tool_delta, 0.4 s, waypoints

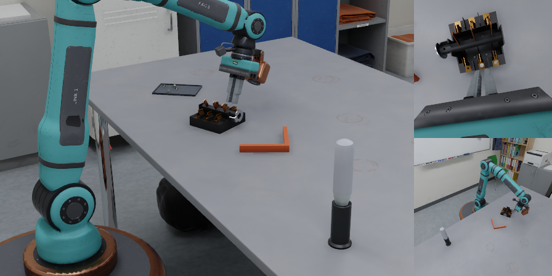R 52 709 1933, -23 94 -26, -76 -1 65, 10. Base. Camera 764, -1 40 92, 100 3 0

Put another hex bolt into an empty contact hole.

R504515481501493497501
